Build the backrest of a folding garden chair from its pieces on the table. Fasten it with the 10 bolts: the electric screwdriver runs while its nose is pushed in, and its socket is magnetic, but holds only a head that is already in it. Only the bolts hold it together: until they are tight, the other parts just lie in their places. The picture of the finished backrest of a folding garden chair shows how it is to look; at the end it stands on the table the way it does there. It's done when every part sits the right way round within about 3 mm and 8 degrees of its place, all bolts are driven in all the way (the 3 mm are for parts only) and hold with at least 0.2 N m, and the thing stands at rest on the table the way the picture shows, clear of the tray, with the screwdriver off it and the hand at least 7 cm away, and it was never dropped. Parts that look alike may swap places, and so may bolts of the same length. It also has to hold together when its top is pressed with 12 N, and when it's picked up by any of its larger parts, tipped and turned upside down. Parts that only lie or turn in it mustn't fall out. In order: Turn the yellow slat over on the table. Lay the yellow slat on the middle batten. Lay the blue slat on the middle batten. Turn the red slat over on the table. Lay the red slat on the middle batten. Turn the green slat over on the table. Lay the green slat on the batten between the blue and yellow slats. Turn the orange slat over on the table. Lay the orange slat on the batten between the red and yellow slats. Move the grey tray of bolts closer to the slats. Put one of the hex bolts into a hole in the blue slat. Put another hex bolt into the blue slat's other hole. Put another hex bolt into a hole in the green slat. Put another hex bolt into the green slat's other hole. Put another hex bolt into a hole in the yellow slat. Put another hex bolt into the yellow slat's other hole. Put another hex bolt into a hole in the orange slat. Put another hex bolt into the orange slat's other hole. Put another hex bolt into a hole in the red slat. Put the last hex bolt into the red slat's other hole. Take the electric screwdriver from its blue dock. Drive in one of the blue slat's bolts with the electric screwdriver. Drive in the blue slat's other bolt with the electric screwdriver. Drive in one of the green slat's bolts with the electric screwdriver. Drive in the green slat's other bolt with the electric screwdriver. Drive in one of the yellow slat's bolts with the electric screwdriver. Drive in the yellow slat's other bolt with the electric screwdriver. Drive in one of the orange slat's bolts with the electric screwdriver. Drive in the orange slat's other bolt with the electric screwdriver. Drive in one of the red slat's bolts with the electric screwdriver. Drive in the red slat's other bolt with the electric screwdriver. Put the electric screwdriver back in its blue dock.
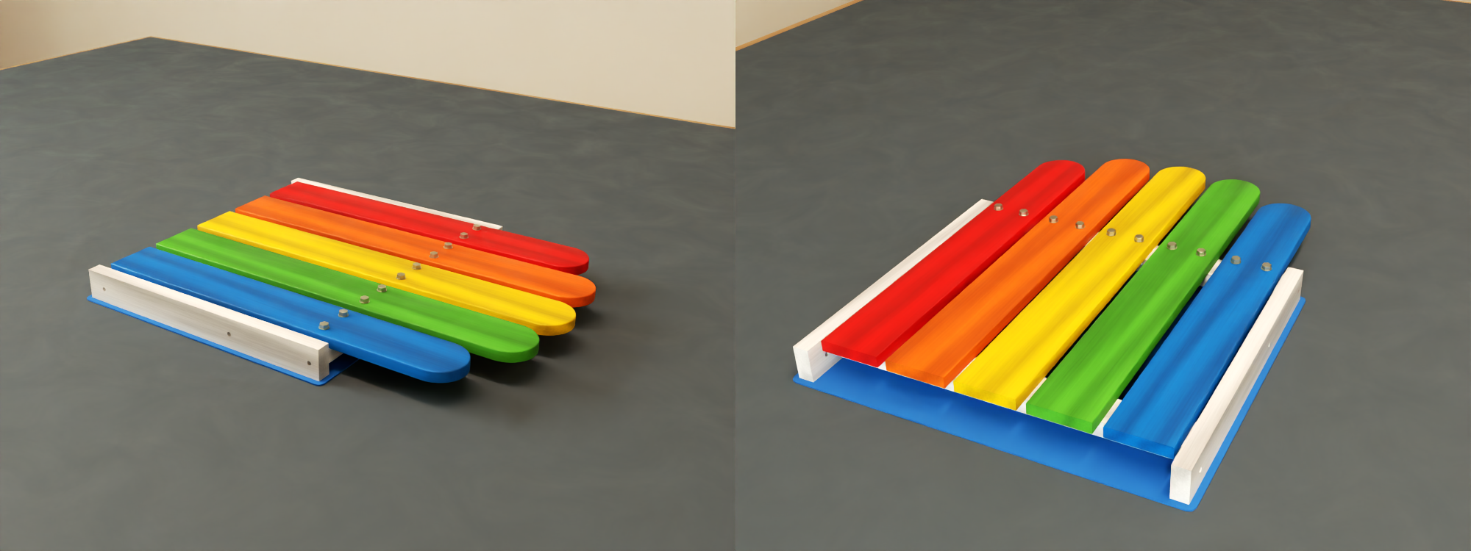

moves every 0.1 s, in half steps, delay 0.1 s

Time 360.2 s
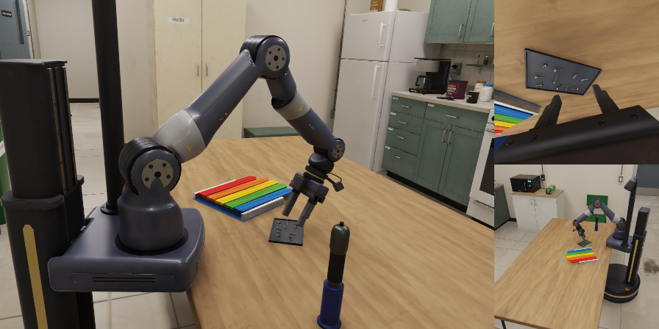C518 R538620491454587480539500408058e511508474

R501488494494574540484
R502492498500570536500
R504500501503560531492
R504512501504544523500
R502522500504526515500
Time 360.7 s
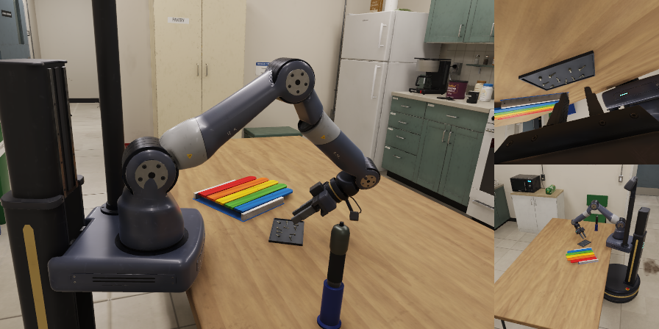C518 R539619491426565518476499403033e524520463

R500528498501512506500
R498526498
R498520498
R498510498
hold
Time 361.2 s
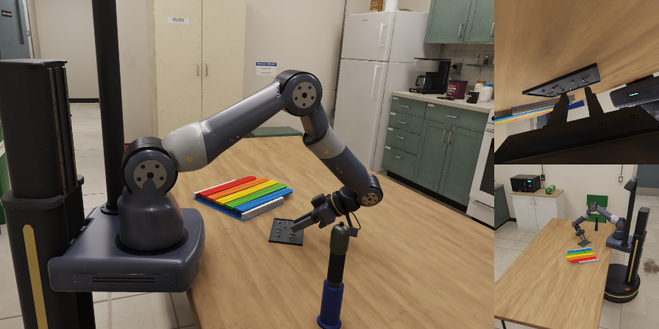C518 R539626491425561524468499405033e529526461

R498500500
hold
hold
R498498498
R498498498502502500500
hold
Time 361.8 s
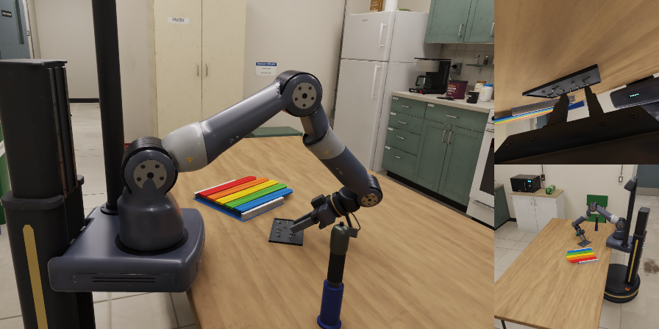C518 R539626491425561525468499405033e529527461

R498498498500500500500
hold
R498500500500500500491
R498504500
R498508500500502500482
R498510500
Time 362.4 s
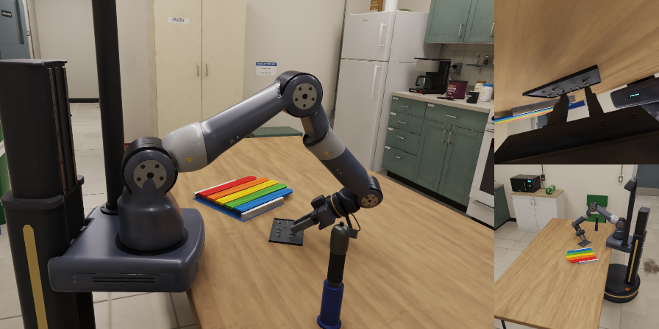C518 R539626491425561525467499405033e529527461

R498510500500502498479
R498508500
R498508500500500500500
R498510500
R498510500
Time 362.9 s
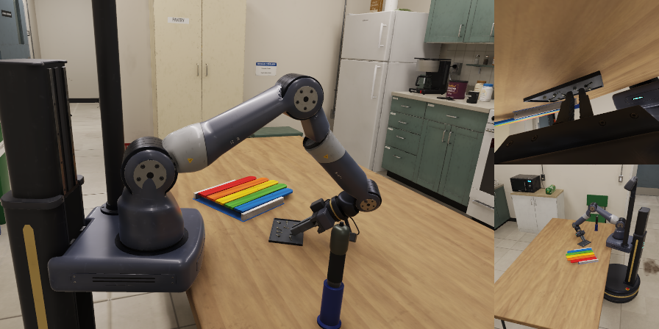C518 R539629491426561526466499406012e530529461

R498508500
R498498498
R498498498
hold
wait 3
R498498500500500500488
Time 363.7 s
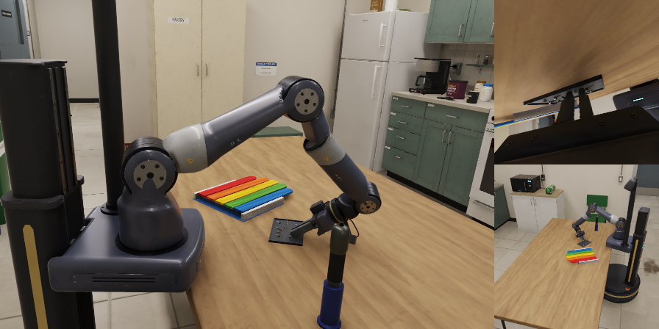C518 R539631491425561526466499406012e530530461

hold
R498500498
hold
hold
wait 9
R498494500
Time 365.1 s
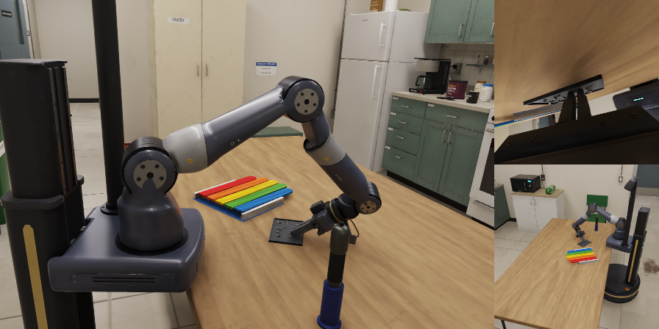C518 R539631491425561526466499406006e530530461

R498484500
R498470500500500498500
R497460504499498496500
R493458517496494487500
R490462535494488477500
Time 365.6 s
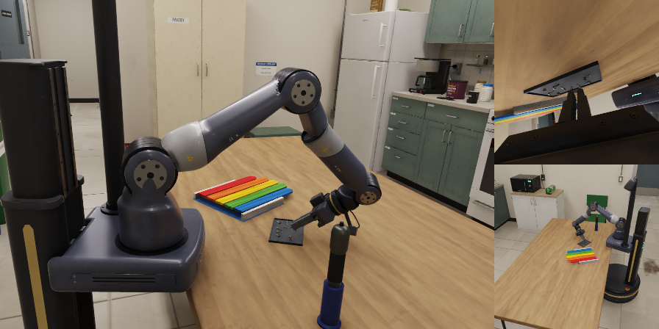C518 R539624492427564525467499406006e528525461

R487474555492482462500
R484484574490476450500
R483490584489474442500
R483490595492472434500
R485488597496470433500
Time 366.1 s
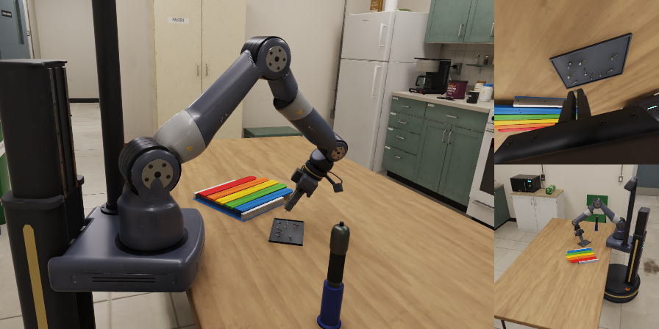C518 R535619511458591505487500401006e511508474

R487488597500470433500
R486486601506470434500
R486484601508470434500
R487486595511472441500
R489490585512474449500
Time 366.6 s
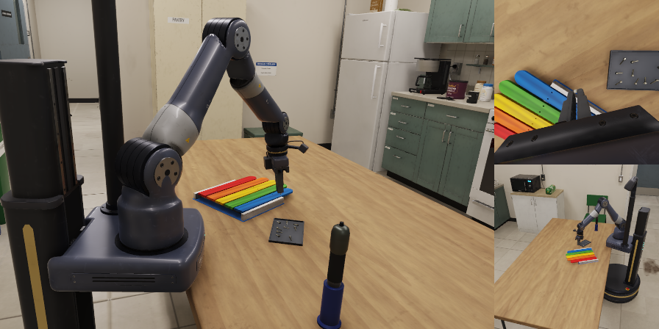C518 R532616538518598504516501401006e488499487

R492504564510482461500
R494516540508488475500
R497524518506494489500
R500526502503498496500
R500520498
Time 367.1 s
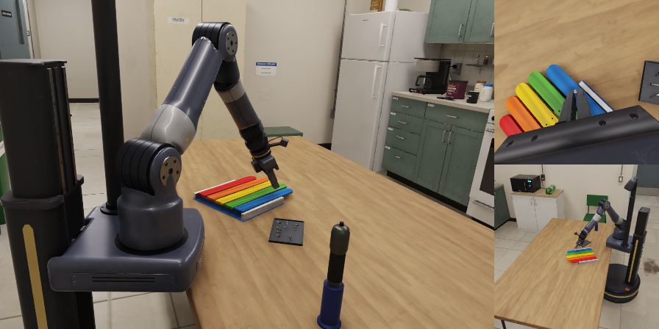C518 R531618551541590515529502404006e480501495

R500510498
R500504498
hold
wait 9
R500500498
R500506498
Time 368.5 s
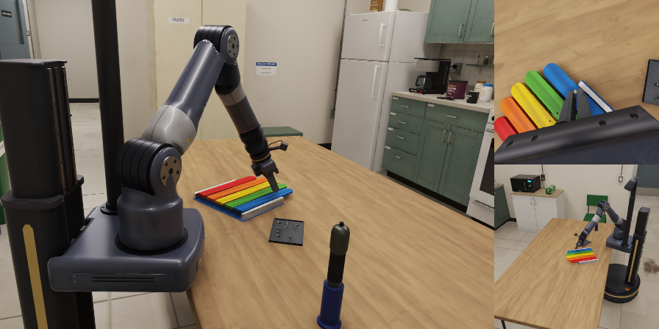C518 R531622551542590515530502405006e481503496

R500508498
R500508498
R500506498
R500504498
R498504498
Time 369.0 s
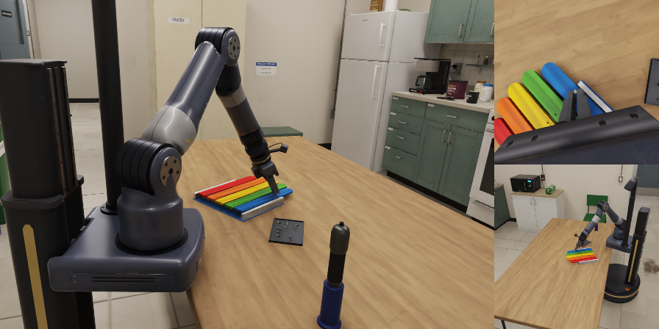C518 R531624551542590515530502405006e482504497

hold
R498502498
R500502498
R500504498
hold
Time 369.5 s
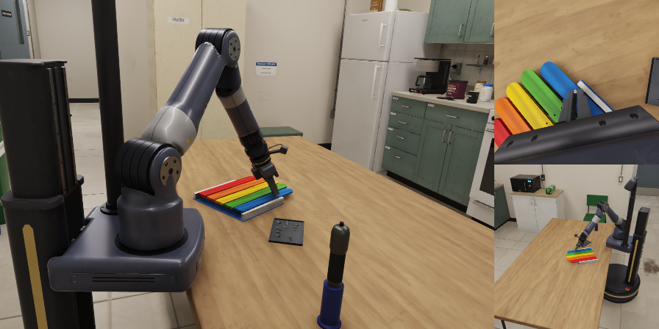C518 R531624551542590515530502405006e482504498

R500498498
hold
hold
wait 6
R498498500
R496498499
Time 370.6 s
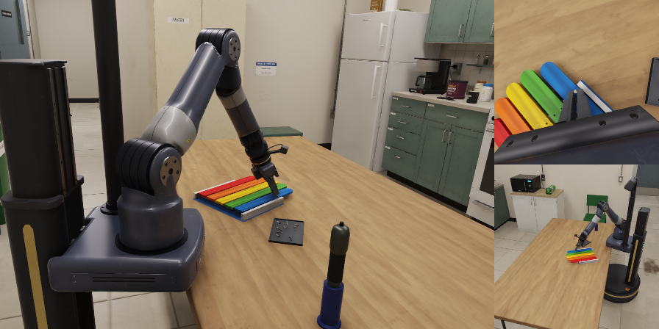C518 R531624551542590515530502405006e482504498

hold
R498500500
R498502500
R498502498
R500502498
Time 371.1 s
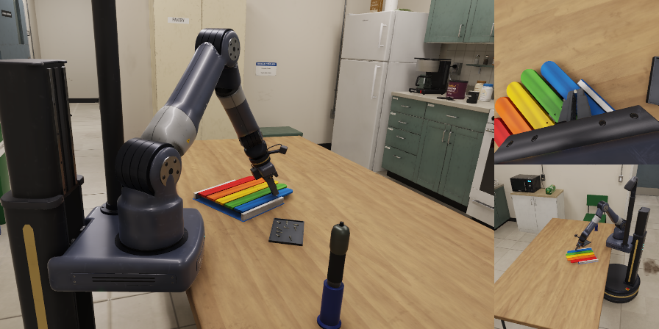C518 R530625551542590515530502404006e482504498

hold
hold
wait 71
R498500498
R498502498
hold
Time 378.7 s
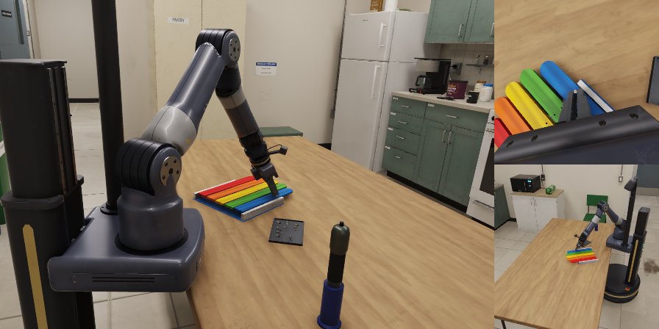C518 R531625551542590515530502405006e482504498

R500502498500500500515
R500500498500500500504
hold
R498494498
R498488498
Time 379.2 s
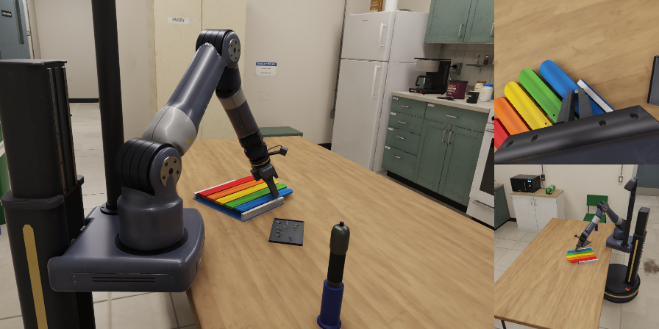C518 R531626551542590515530502405010e482505498

R498478498
R501470494500496502500
R502468484496488512500
R503470470491480521505
R505482458485470530500
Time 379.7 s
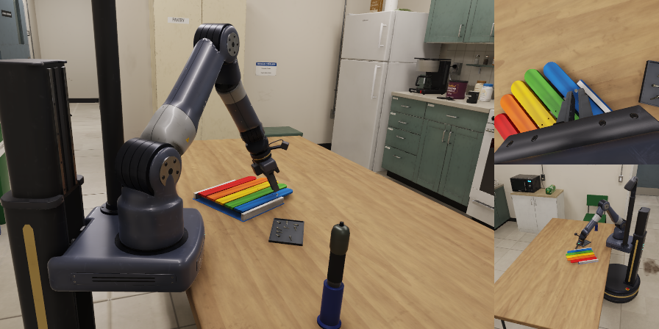C518 R531620550538591515533502406010e481501494

R508494451480462537500
R509500443475458541508
R509502431467450543500
R511502419459442544504
R516502413451442541500
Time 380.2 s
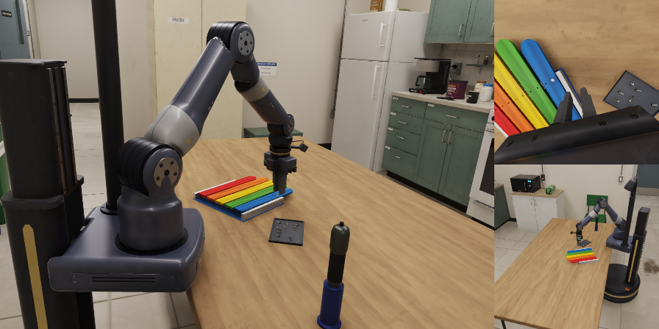C518 R532618535500600501565501424018e492502488

R520500408444440536504
R523498406441440529500
R526496409440442523500
R527500417441446515500
R526506427446452508503
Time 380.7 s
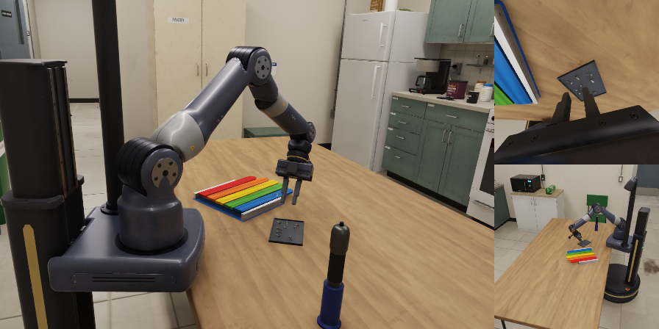C518 R538618512482583448595501469025e502516494

R520516449461464504500
R513526468474476500500
R505532483486486498500
R501530492
R500522498
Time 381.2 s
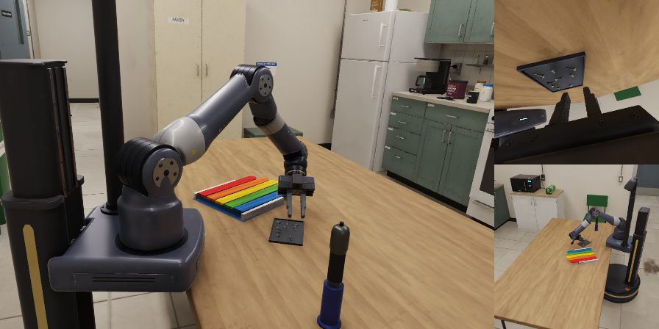C518 R542623500498562421600500497028e504526501

R500514500
R498506500
hold
hold
hold
